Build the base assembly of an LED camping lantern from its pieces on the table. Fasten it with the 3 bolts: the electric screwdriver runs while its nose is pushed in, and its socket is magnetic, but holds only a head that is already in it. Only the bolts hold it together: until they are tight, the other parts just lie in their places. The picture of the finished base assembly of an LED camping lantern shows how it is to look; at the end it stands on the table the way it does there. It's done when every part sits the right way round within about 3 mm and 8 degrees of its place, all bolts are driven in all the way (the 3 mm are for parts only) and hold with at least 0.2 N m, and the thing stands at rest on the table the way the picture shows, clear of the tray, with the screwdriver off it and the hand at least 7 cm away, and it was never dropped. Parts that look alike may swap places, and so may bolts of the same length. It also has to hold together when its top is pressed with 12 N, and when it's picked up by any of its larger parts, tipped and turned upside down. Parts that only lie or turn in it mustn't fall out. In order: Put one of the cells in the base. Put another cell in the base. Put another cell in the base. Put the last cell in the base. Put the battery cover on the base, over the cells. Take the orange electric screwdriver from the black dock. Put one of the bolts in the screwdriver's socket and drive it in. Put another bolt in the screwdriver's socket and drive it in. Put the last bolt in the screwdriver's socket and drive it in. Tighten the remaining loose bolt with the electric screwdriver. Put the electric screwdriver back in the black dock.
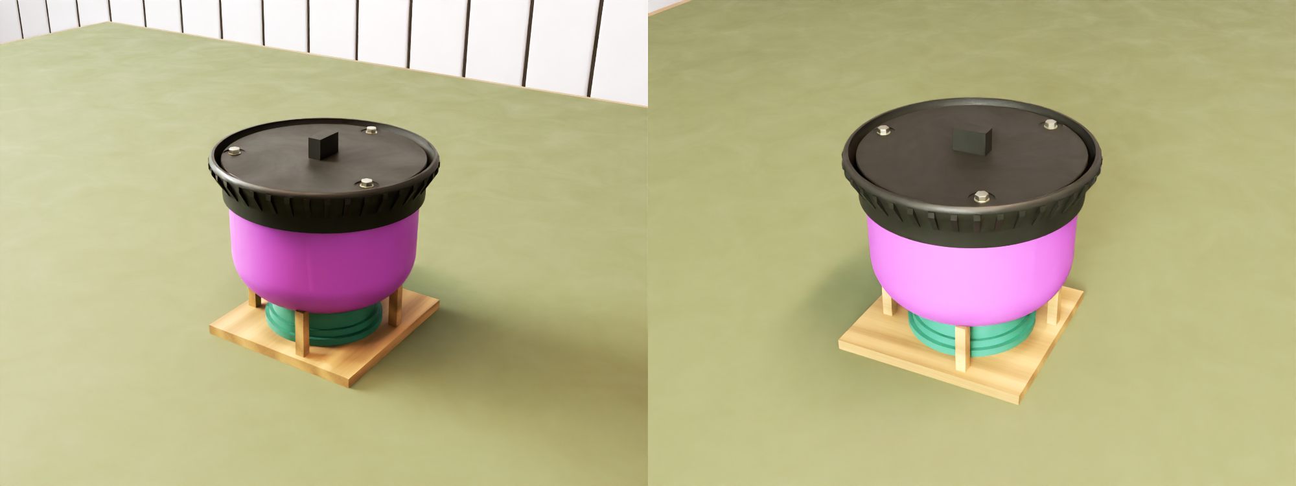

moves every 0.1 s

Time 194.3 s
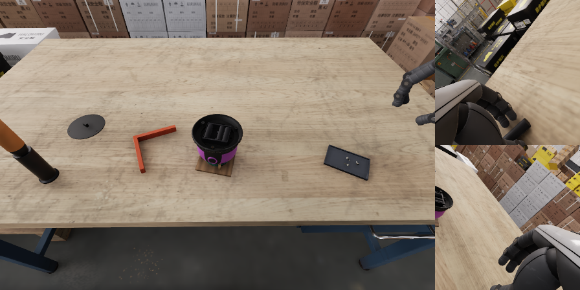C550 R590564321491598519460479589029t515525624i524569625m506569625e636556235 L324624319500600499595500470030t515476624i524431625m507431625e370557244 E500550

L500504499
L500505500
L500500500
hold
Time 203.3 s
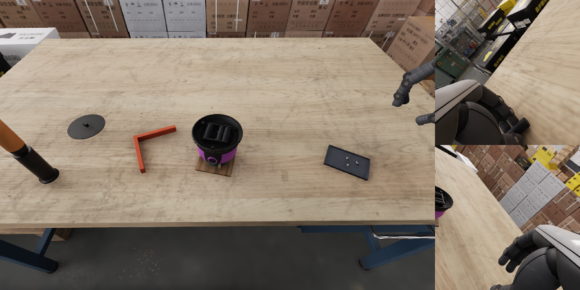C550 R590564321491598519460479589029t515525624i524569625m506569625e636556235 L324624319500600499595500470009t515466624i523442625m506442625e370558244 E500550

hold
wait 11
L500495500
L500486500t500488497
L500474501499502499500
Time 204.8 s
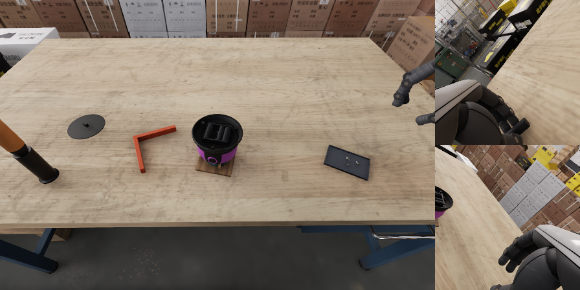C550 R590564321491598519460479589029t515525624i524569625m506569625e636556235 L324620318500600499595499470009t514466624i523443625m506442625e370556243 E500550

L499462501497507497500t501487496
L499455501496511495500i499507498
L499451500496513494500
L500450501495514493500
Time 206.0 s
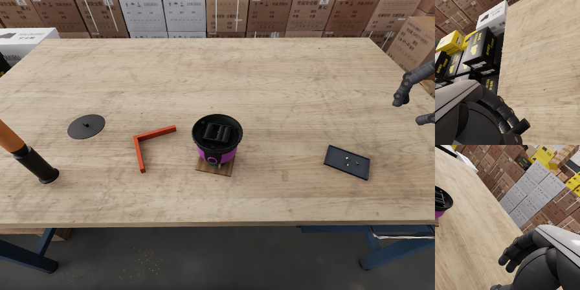C550 R590564321491598519460479589029t515525624i524569625m506569625e636556236 L336564321516596477557472423009t514466624i523443625m506442625e373543256 E500550

L548489507498517496500
L550497507499517495500m500505498e499504496
L550500507499517495500
L551501507499517495500
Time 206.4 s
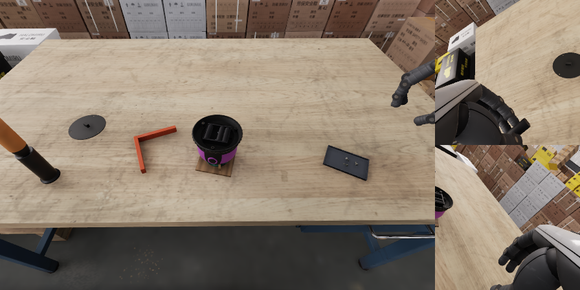C550 R586563324491598519460479589029t515525624i524569625m506569625e632554239 L353561328514595472535469412009t514466624i523443625m506442625e368544260 E500550

L551502507499518495500
L551501508500518495500
L551501507500518496500e503505507
L552501507500518496500e502501507
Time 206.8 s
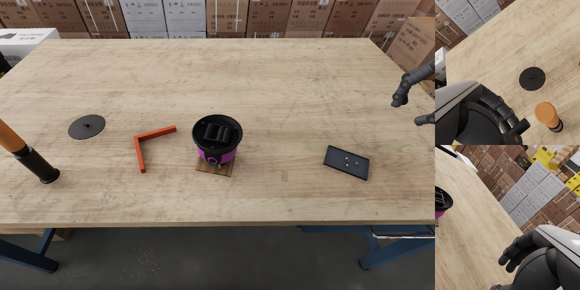C550 R586563324491598519460479589029t515525624i524569625m506569625e632554239 L371561330511594469512467406009t514466624i523443625m506442625e369546262 E500550

L552501508501518496500
L551500508502518496500
L551500507502519496500
L551500507502519496500e508499514
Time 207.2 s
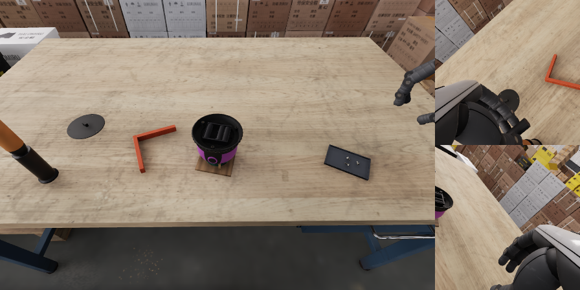C550 R590564321491598519460479589029t515525624i524569625m506569625e636555235 L399562328507595468481470407009t514466624i523443625m506442625e376548263 E500550

L551501507502518497500
L550500507503518497500
L550501507503519497500
L549500507503519497500
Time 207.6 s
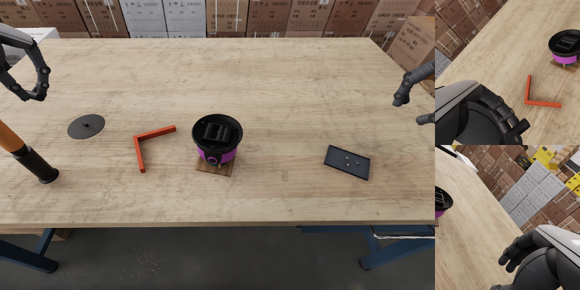C550 R590564321491598519460480589029t515525624i524569625m506569625e636555235 L420562331501596471456474414009t514466624i523443625m506442625e382550271 E500550

L549500506504518497500
L548500506504518498500
L547500506504518498500e520501520
L547500506505518498500
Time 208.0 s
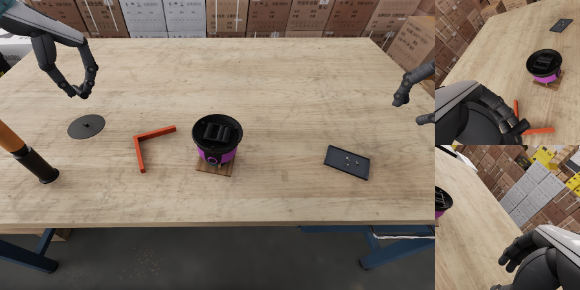C550 R590564321491598519460479589029t515525624i524569625m506569625e636555235 L438562334497597476436480426009t514466624i523443625m506442625e390551280 E500550

L547501506505518498500t503487496
L547501506505518497500
L546500506505518497500
L546499505506518498500t502487496
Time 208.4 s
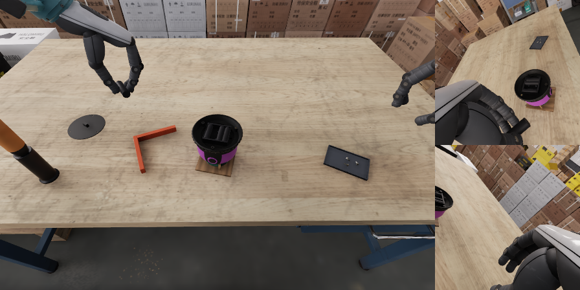C550 R590565321491598519460480589029t515525624i524569625m506569625e636556235 L460563337495599485416488447009t515466624i523443625m506442625e401553289 E500550

L546499505506518498500
L546500505506518498500
L545500506506517498500
L545502506507517498500
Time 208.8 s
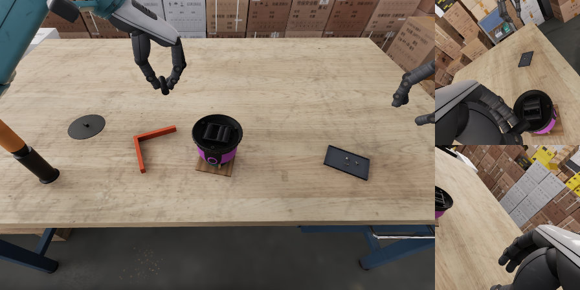C550 R590564321491598519460479589029t515525624i524569625m506569625e636556236 L479563339495600495405493469009t515466624i523443625m506442625e414552296 E500550

L544507505507518498500
L541514505507518498500
L537522504507517498500
L531530503507517498500
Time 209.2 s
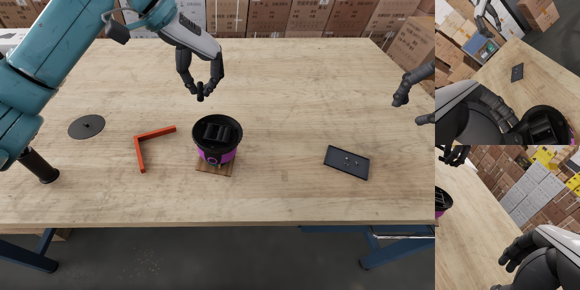C550 R590564321491598519460479589029t515525624i524569625m506569625e636556236 L496570342497600506400498494009t515466624i523443625m506442625e426555299 E500550

L522537502507518498500
L513541501507517498500
L505540500507516498500
L501535499506513499500
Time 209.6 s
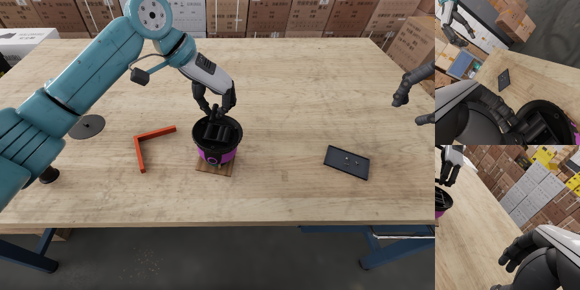C550 R590564321491598519460479589029t515525624i524569625m506569625e636556236 L502586342503599516402500519009t515466624i523443625m506442625e430563298 E500550

L500526499503507499500
L500516500501503499500
hold
L500502500
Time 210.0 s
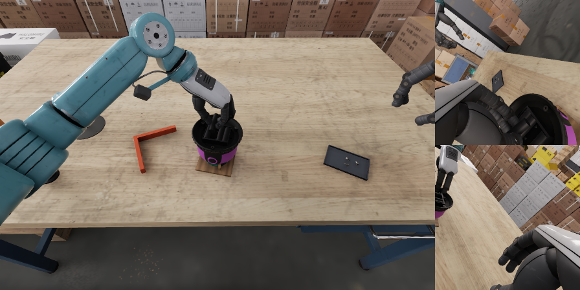C550 R590564321491598519460479589029t515525624i524569625m506569625e636556236 L502592342504598517403500523009t515466624i523443625m506442625e430568296 E500550

hold
L500500500
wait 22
L500501500501500500500
L500503499503500500500
L500505499503500500500
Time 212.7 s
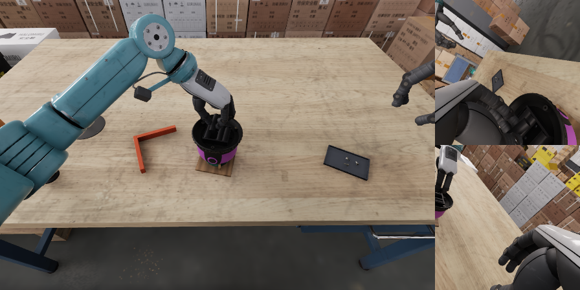C550 R590564321491598519460479589029t515525624i524569625m506569625e636556236 L502593342504598519403500523009t515466624i523443625m506442625e429568296 E500550

L500506499503499500500t501487496
L500506500503499500500
L500506500503500499500
L500505499502500499500t502487496
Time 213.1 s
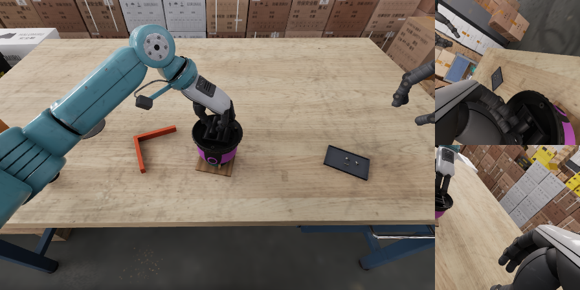C550 R590564321491598519460479589029t515525624i524569625m506569625e636556236 L502595342505597523403499523008t515466624i523443625m506442625e427570295 E500550

L500505499
L500504499
L500504498
L499502498499500501500
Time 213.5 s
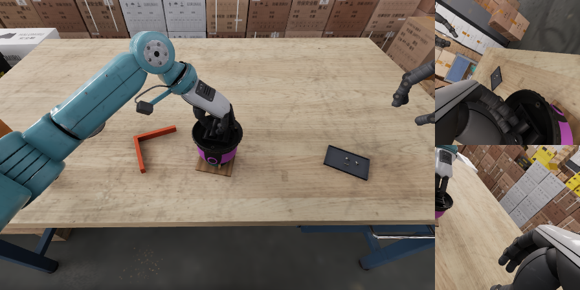C550 R590564321491598519460479589029t515525624i524569625m506569625e636556236 L502597342505597524403499522008t515466624i523443625m506442625e427572294 E500550

L499501498497500501500
L500501500494500501500
L501501502491500502500
L501501502491500502500
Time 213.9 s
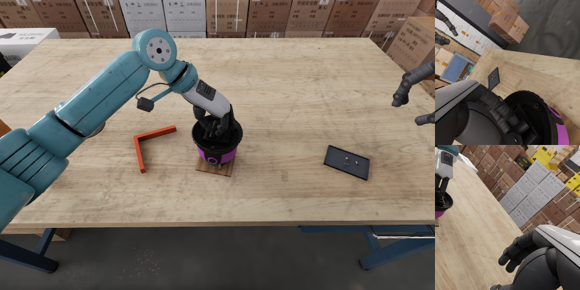C550 R590564321491598519460479589029t515525624i524569625m506569625e636556236 L501597341503599516403499522008t515466624i523443625m506442625e429570295 E500550

L501502501493500502500
L500502501496500501500
L500503500
L500500500
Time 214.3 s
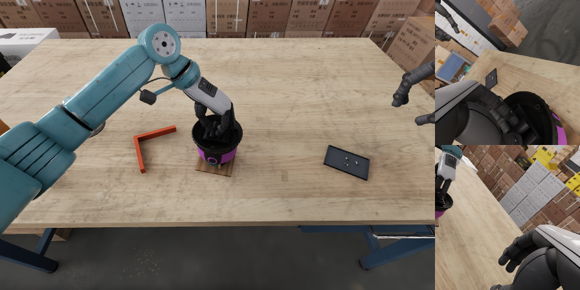C550 R590564321491598519460479589029t515525624i524569625m506569625e636556236 L502598342501600509403499522008t514466624i523443625m506442625e432569296 E500550

hold
hold
hold
hold
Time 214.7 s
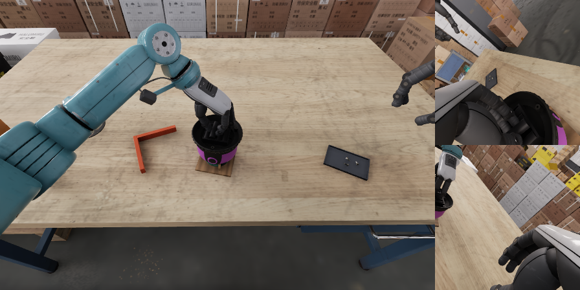C550 R590564321491598519460479589029t515525624i524569625m506569625e636556236 L502598342501600509403499522008t515466624i523443625m506442625e432569296 E500550

hold
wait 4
L500500500499500500500t501494498i500503498m500502499
Lt500501500i500501500m500501500
Li500499500m500499500
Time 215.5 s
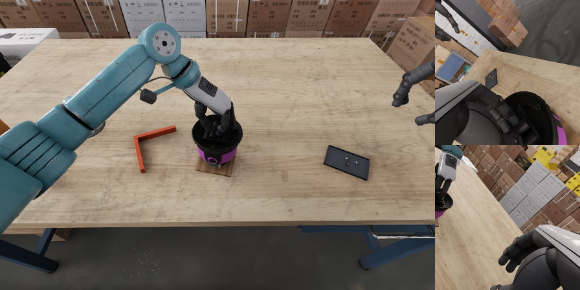C550 R590564321491598519460479589029t515525624i524569625m506569625e636556236 L502598342501600509403499522011t514467624i524442626m506441625e432569297 E500550

Lt500501500i500498500m500498500
Lt500501500i500498500m500497500
Lm500498500
Lt500501500
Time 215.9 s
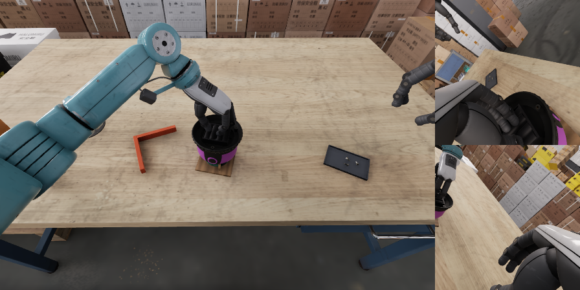C550 R590564321491598519460479589029t515525624i524569625m506569625e636556236 L502598342501600509403499522014t514468624i524440625m506439625e432569297 E500550

Li500499500
L500500500499500500500
L500499501498500500500i499499500
L500497502497500501500t501497500i500501500m500501500
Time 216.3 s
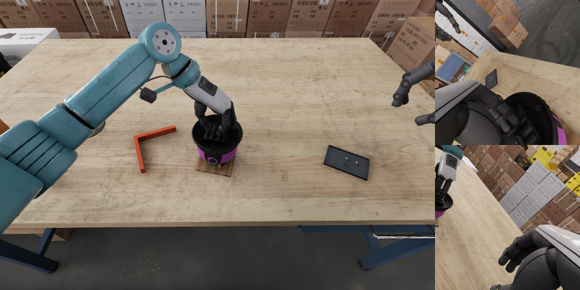C550 R590564321491598519460479589029t515525624i524569625m506569625e636556236 L502597342501600507403500522015t514469624i523440625m506438625e433568297 E500550

L500497503496500501500t501493498i500503499m500503499
L501499502495500501500t502489497i500505498m500505498
L501500501495500500500t501488496i499506498m500505497
Lm500504499
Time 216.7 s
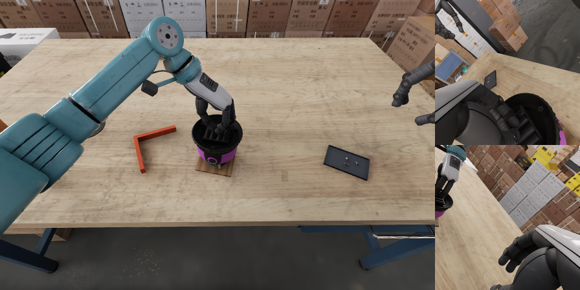C550 R590564321491598519460479589029t515525624i524569625m506569625e636556236 L502597342500600500403500522000t516459622i523445624m506443623e436566298 E500550

L500501500
Lm500501500
L500501500i500502500m500501500
Lt501497500
Lm500501500
Li500503499m500502499
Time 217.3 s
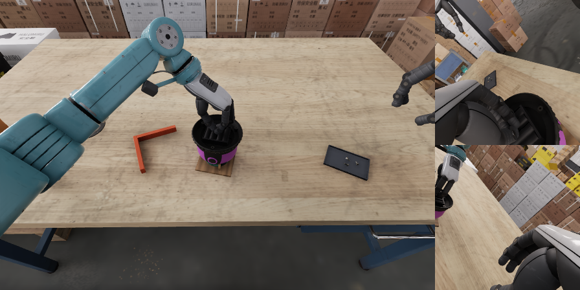C550 R590564321491598519460479589029t515525624i524569625m506569625e636556236 L502597342500600500403500522000t516456622i523446624m506446623e436566298 E500550

Lt501496499i500504499
hold
Li499504499m500502500
Lt500496499
L500501501i499504499m499503500
Lt501495498
L500501500t501494498i499505499m500503499
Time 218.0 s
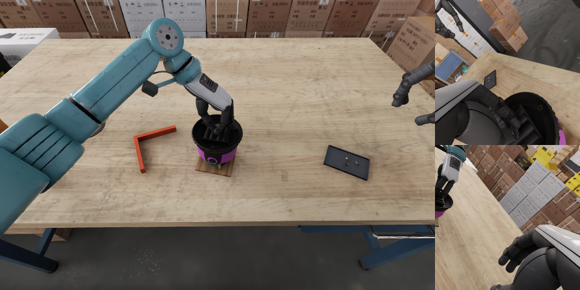C550 R590564321491598519460479589029t515525624i524569625m506569625e636556236 L502598342500600500403500522000t516456622i523447625m506447624e436566298 E500550

L500501500
L500502500i499505498
L500502500t501493498i499505498m500503499
hold
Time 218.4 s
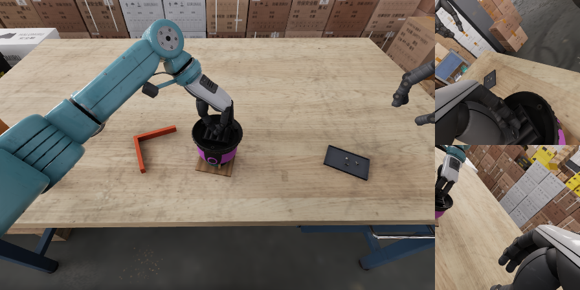C550 R590564321491598519460479589029t515525624i524569625m506569625e636556236 L502598342500600500403500522000t516456623i523448625m507448624e436566298 E500550

L500501500
L500501500i499505498
Lt501493497i499506498m499503498
L500499500
L500500500
Lm500503499
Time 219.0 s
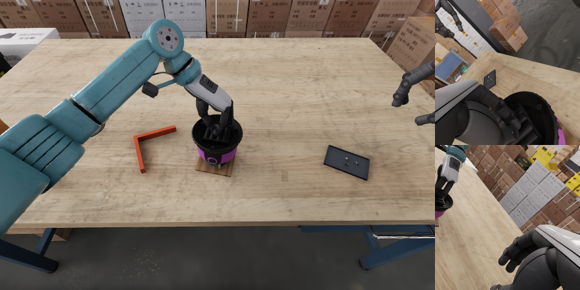C550 R590565321491598519460479589029t515525624i524569625m506569625e636556236 L502598342500600500403500522000t516455622i524448625m506448623e436566298 E500550

hold
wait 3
L500499500
L500493500t500497499i499502499m500500499
L500487500t500503501i500498500m500497501
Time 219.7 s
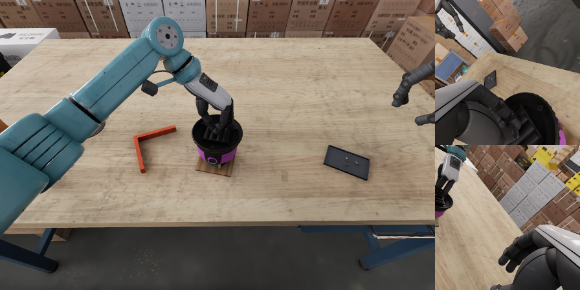C550 R590564321491598519460479589029t515525624i524569625m506569625e636556236 L502596342500600500403500522000t516456623i524447625m506448624e436566298 E500550

L500483500t500513502i501490501m500489502
L500482500t500508501i500495500m500495501
L500485500t500510501i500492500m500493500
L500489500t500511500i500490500m500490500
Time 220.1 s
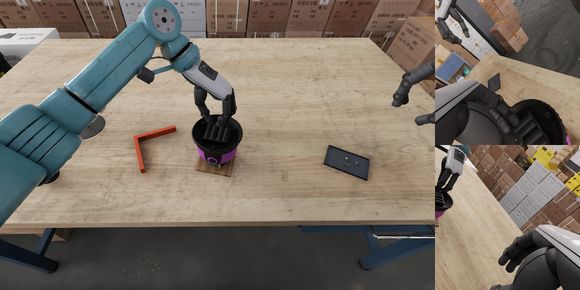C550 R590564321491598519460479589029t515525624i524569625m506569625e636556236 L502590342500600500403500522013t515467624i524439625m506439625e436563299 E500550

L500494500t500510500i500490500
hold
hold
hold
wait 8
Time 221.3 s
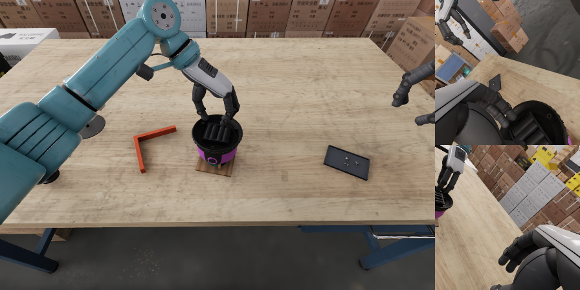C550 R590564321491598519460479589029t515525624i524569625m506569625e636556236 L502589342500600500403500522029t515475624i524431625m506431625e437562299 E500550

hold
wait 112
B506505500
B517514500
B529524500
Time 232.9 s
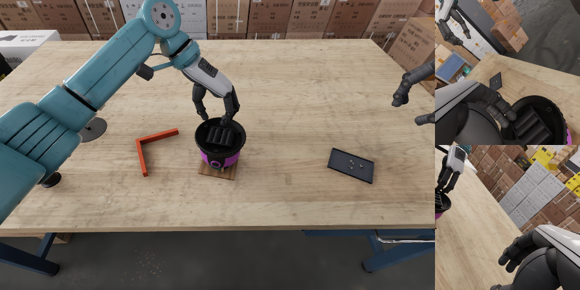C550 R581560328491598519460479589029t515525624i524569625m506569625e629551242 L493584349500600500402500522029t515475624i524431625m506431625e429557305 E500550

L498502503499500500500 B538532500
B541534500
B538532500
B531526500
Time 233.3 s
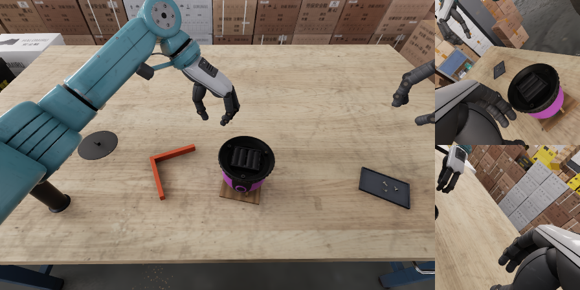C550 R585565321491598518459480589029t515525624i524569625m506569625e633556235 L497589341500600499402500522029t515475624i524431625m506431625e433562297 E500550

B520517500
L501499498 B508506500
hold
hold
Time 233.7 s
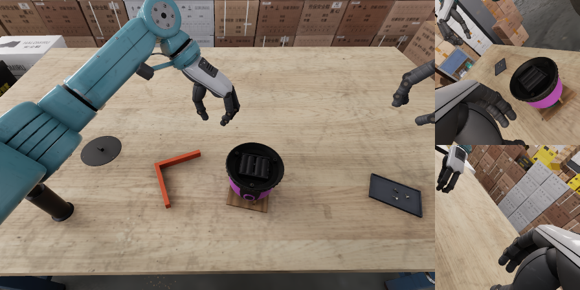C550 R588561321491598519460479589029t515525624i524569625m506569625e634553236 L500586343500600500403500523029t515475624i524431625m506431625e434559300 E500550

hold
hold
hold
hold
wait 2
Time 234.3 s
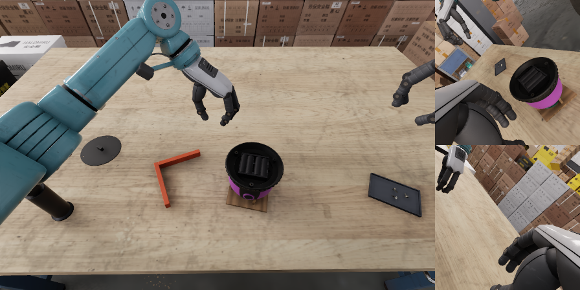C550 R587561322491598519460479589029t515525624i524569625m506569625e634553236 L499586343500600499403500523029t515475624i524431625m506431625e434559300 E500550

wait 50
Li500499500
Lt499506502i499493502m500506497
Lt500518502i497480502m499518483
Lt500529500i495473500m499526463
Lt500530497i493474497m500519460
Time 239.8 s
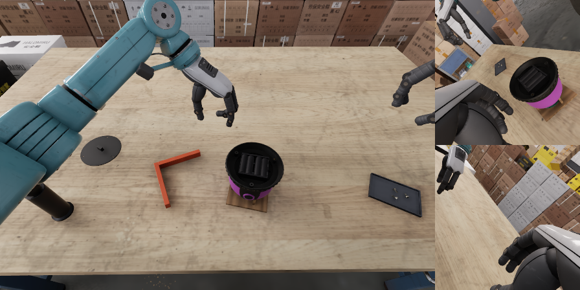C550 R588561322491598519460479589029t515525624i524569625m506569625e634553236 L499586343500600499403500523046t515492626i521411627m505450606e434559300 E500550

Lt500520497i494483496m501507472
hold
Lm501500495
Lm500499496
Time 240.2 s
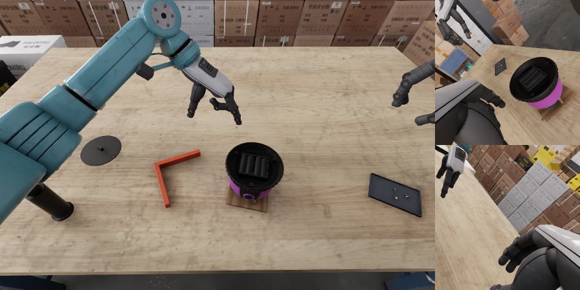C550 R588561322491598519460479589029t515525624i524569625m506569625e634553236 L499586343500600499403500523071t515512623i515395624m506457578e434559300 E500550

hold
Lm500499498
hold
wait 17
L496497500499500501500
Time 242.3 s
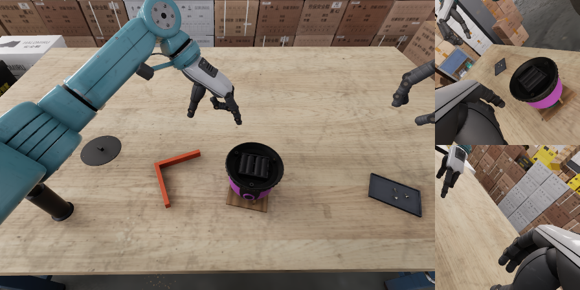C550 R588561322491598519460479589029t515525624i524569625m506569625e634553236 L499586343500600499403500523071t515512623i515394623m506456575e434559300 E500550

L489492501498499502500
L479490504495497504500i500504502
L467493506492494507500t500496501e488484502
L458496507490492509500i500508501
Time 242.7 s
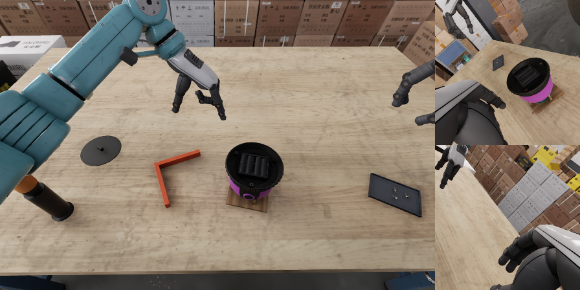C550 R588561322491598519460479589029t515525624i524569625m506569625e634553236 L488582345493599491402494517068t515510624i515398625m506456575e432555301 E500550

L453498507489491510500t500496501i500506501
L451499506490491510500t500494500i500506500e486486500
L451500507491490509500t500494500i500505500
L450500507492489508500t500490500i500505500
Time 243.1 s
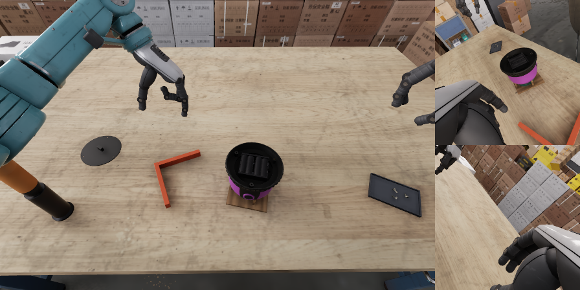C550 R588561322491598519460479589029t515525624i524569625m506569625e634553236 L467582347482595475402483504056t515502624i515407625m506456575e426549301 E500550

L450500506493488507500t500493500i500505500
L451500506495486506500t500492500i500509500
L450501507497485505500i500505500
L450501507500484504500t500491500i500508500
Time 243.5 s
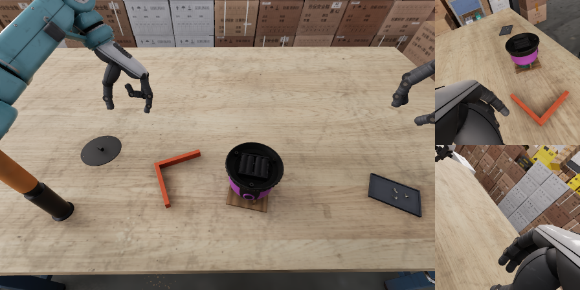C550 R588562322491598519460479589029t515525624i524569625m506569625e634553236 L446582350481592465404475486043t515494624i515414625m506456575e418547300 E500550

L449500506502483503500t500489500i500505500
L451500505504483501500t500489500i500510500
L454501504506483500500t500499500i500501500e464502482
L457506504508483501500t501492499i501510499m500500498
